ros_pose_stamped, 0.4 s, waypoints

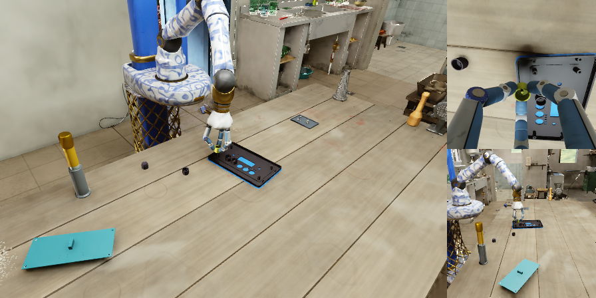R 556 -131 71, 0 -9 -100, 44 90 -8, 19, tips 0 -16 146, 15 9 146, -17 10 146. Base. Camera 1226 -725 679, -60 56 -57, 66 75 4
pose: {position: {x: 0.5559, y: -0.1305, z: 0.0714}, orientation: {x: 0.224, y: 0.974, z: -0.042, w: 0.010}}
gripper: {position: 0.0195}
thumb: {thumb_x: 0.0000, thumb_y: -0.0159, thumb_z: 0.1460}
index: {index_x: 0.0151, index_y: 0.0091, index_z: 0.1464}
middle: {middle_x: -0.0171, middle_y: 0.0095, middle_z: 0.1462}
base: {forward: 0.0000, left: 0.0000, turn_left: 0.000}

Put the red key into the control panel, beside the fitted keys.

pose: {position: {x: 0.6266, y: -0.0917, z: 0.0675}, orientation: {x: 0.202, y: 0.977, z: -0.060, w: 0.018}}
gripper: {position: 0.0050}
thumb: {thumb_x: 0.0000, thumb_y: -0.0081, thumb_z: 0.1424}
index: {index_x: 0.0045, index_y: 0.0033, index_z: 0.1410}
middle: {middle_x: -0.0061, middle_y: 0.0026, middle_z: 0.1402}
base: {forward: -0.0004, left: 0.0001, turn_left: 0.000}
